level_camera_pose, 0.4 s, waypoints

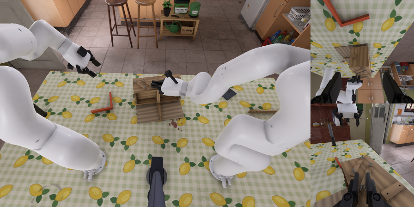R 4 610 533, -92 18 34, 35 0 94, 12. L -326 540 582, 57 82 -2, 4 0 100, 75. Camera 796, 0 83 55, 100 0 0
R501653383408518534535500594012 L419635396557582498504500600075

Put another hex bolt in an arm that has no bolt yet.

R505647383408520534535504593012
